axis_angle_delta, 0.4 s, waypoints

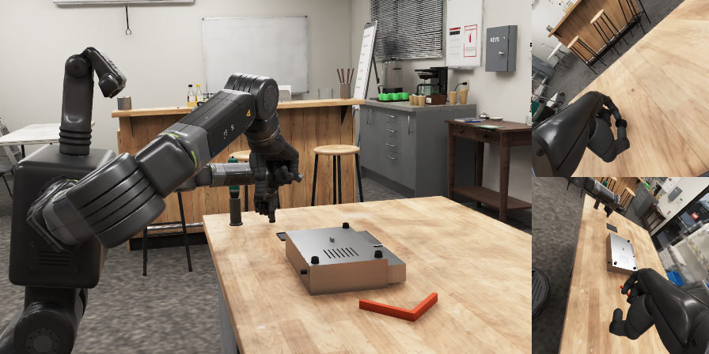R 420 -230 1064, -1 0 -100, 49 87 -1, 17, tips 17 24 106, 17 69 107, 6 43 74, -10 40 66, -21 39 59. L 580 653 776, 0 0 -100, -3 -100 0, 6, tips 18 -33 106, 18 -62 108, 7 -45 62, -10 -43 56, -22 -42 51. Base. Camera 242 -1257 1303, 17 97 -19, 98 -18 -4

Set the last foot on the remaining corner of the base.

right position: 0.0 0.0 0.0; rotation: 0.99 -0.11 -0.03 0.1; gripper: 1.8; thumb: 0.0 0.0 0.0; index: 0.0 0.0 0.0; middle: 0.0 0.0 0.0; ring: 0.0 0.0 0.0; little: 0.0 0.0 -0.1
left position: -0.4 -14.6 5.2; rotation: -0.01 0.00 -1.00 26.1; gripper: 0.0; thumb: 0.0 -0.6 -0.2; index: 0.1 0.6 -0.3; middle: 0.0 0.0 0.0; ring: 0.0 0.0 0.0; little: 0.0 0.0 0.0
base: 0.0 0.0 0.0
